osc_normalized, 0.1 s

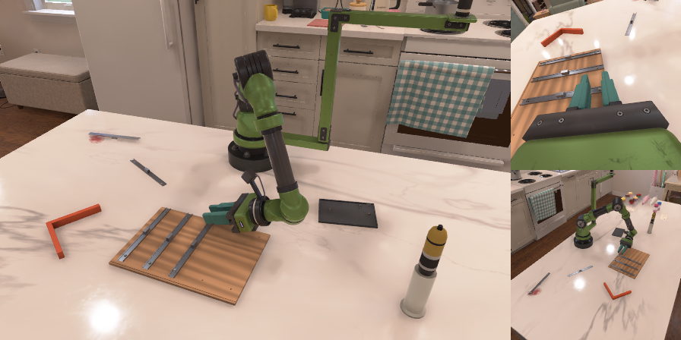R 352 13 45, -3 -94 -34, -100 4 -2, 23. Camera 988 351 632, -79 -28 -54, -33 95 -1

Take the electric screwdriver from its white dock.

[0.048, 0.084, 0.055, 0.082, -0.037, -0.013, -0.11]
